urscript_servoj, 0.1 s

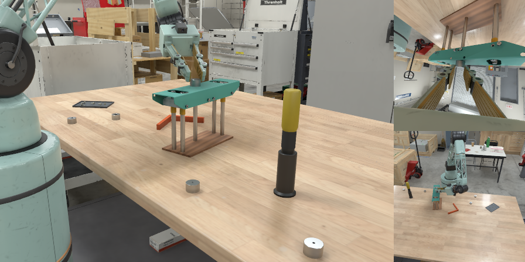R joints 10 39 116 -42 85 -18, 456 -302 210, -74 -54 -39, 59 -81 0, 30. Torso joints 6. Base. Camera -567 -690 371, 90 33 -30, 35 -94 0
servoj([0.1710, 0.6886, 2.0162, -0.7295, 1.4907, -0.3157])
rq_move(212)
set_torso([0.006])
set_base([0.000, 0.000, 0.0000])

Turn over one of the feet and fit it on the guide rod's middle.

servoj([0.1712, 0.6907, 2.0167, -0.7294, 1.4876, -0.3137])
rq_move(255)
